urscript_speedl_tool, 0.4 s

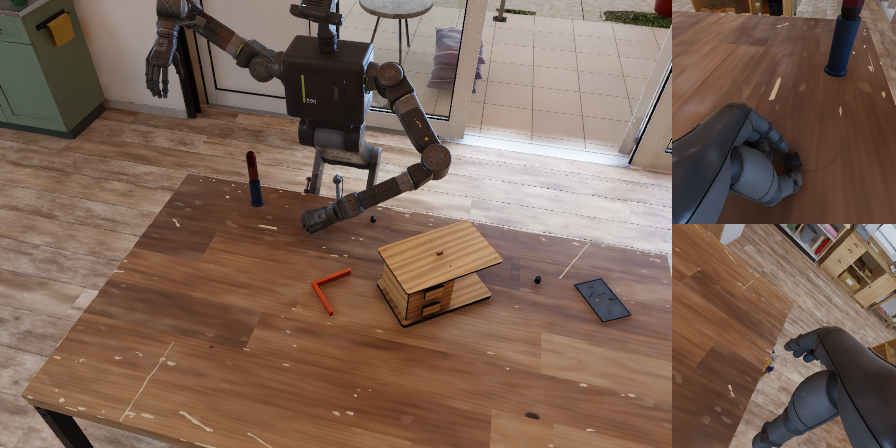R -502 819 1489, 0 100 0, -26 0 -97, 96, tips 15 -12 123, 21 106 124, 4 106 125, -13 107 122, -28 104 102. L -94 1291 1384, -14 83 55, 97 0 25, 13, tips 16 -27 124, 15 -66 126, 6 -43 74, -10 -40 66, -22 -39 59. Base. Camera 2065, -1 69 73, 100 1 0

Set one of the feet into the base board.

speedl(in_tool([0.000, 0.000, 0.000, 0.00, 0.00, 0.00]), a=5) # right
rq_move(0) # right
set_thumb([0.000, 0.000, 0.000]) # right
set_index([0.000, 0.000, 0.000]) # right
set_middle([0.000, 0.000, 0.000]) # right
set_ring([0.000, 0.000, 0.000]) # right
set_little([0.000, 0.000, 0.000]) # right
speedl(in_tool([0.000, 0.000, 0.000, 0.00, 0.00, 0.00]), a=5) # left
rq_move(239) # left
set_thumb([-0.002, -0.014, 0.000]) # left
set_index([0.001, 0.014, 0.000]) # left
set_middle([0.000, 0.000, 0.000]) # left
set_ring([0.000, 0.000, 0.000]) # left
set_little([0.000, 0.000, 0.000]) # left
set_base([0.000, 0.000, 0.000])
